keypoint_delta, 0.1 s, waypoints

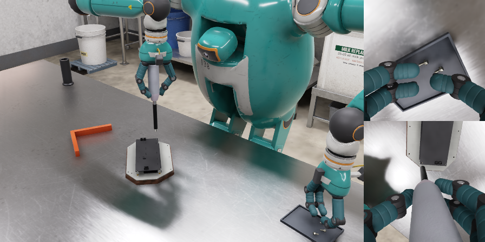R -80 424 982, -6 100 -1, -97 -6 -23, 18, tips 0 -17 143, 12 20 145, -12 17 145. L 304 587 634, -8 100 -4, 15 -3 -99, 10, tips 0 15 130, 12 -13 131, -12 -13 131. Base. Camera 608, 0 47 88, 100 1 0

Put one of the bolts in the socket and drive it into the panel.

R502509498485499495514501502t500526488i500474489m500480491 L500500500499499505501499496t500500500i500500500m500500500 B500500500
